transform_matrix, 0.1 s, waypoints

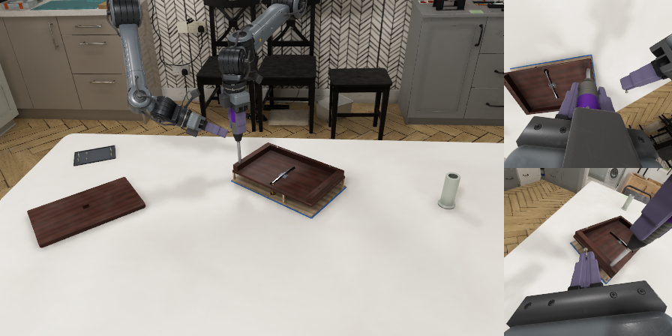R 186 -32 131, 19 87 -45, 91 1 42, 2. L 277 4 194, -1 0 -100, -95 -30 1, 35. Base. Camera 1465 -169 812, -83 15 -54, 20 98 -5
right matrix: -0.375 0.907 0.193 0.186 0.485 0.015 0.874 -0.032 0.790 0.422 -0.446 0.131; gripper: 0.002
left matrix: 0.302 -0.953 -0.011 0.277 -0.953 -0.302 0.005 0.004 -0.008 0.009 -1.000 0.194; gripper: 0.035
base: 0.000 0.000 0.000

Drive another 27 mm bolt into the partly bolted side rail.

right matrix: -0.381 0.904 0.194 0.186 0.489 0.019 0.872 -0.033 0.785 0.427 -0.449 0.131; gripper: 0.000
left matrix: 0.302 -0.953 0.005 0.277 -0.953 -0.302 -0.013 0.002 0.014 -0.001 -1.000 0.198; gripper: 0.025
